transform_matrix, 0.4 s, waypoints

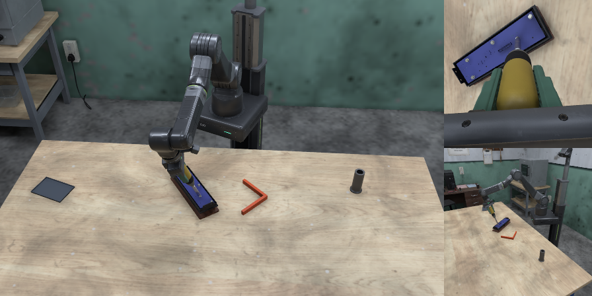R 631 120 201, -34 10 -93, 83 51 -24, 36. Base. Camera 1659 827 1344, -68 -37 -64, -46 89 -2
matrix: -0.448 0.827 -0.340 0.631 0.856 0.506 0.103 0.120 0.257 -0.245 -0.935 0.201; gripper: 0.036
base: 0.000 0.000 0.000

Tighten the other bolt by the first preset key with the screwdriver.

matrix: -0.447 0.827 -0.341 0.629 0.856 0.506 0.103 0.121 0.258 -0.246 -0.934 0.197; gripper: 0.000
